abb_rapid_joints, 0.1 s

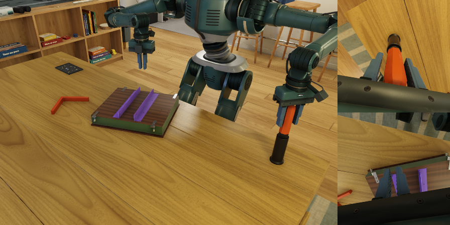R joints 63 50 -70 131 -104 100 -128, 330 -171 153, 0 0 -100, -42 91 0, 11. L joints 114 90 -120 97 -91 84 -119, 369 521 164, 0 0 -100, 80 -59 0, 44. Torso joints 391. Base. Camera 1190 725 661, -65 -55 -52, -65 76 0
T_ROB_R: MoveAbsJ [62.5,49.9,-70.0,131.0,-104.3,100.2,-128.0], vmax, fine, tool0;
T_ROB_R: g_MoveTo 11.1;
T_ROB_L: MoveAbsJ [114.1,89.8,-120.3,96.9,-90.7,83.9,-119.3], vmax, fine, tool0;
T_ROB_L: g_MoveTo 44.2;
Set_torso [390.7];
Set_base [0.0,0.0,0.0];

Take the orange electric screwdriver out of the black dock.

T_ROB_R: MoveAbsJ [62.5,50.0,-70.0,131.0,-104.2,100.1,-128.0], vmax, fine, tool0;
T_ROB_L: g_MoveTo 5.8;
Set_base [0.1,0.2,0.0];
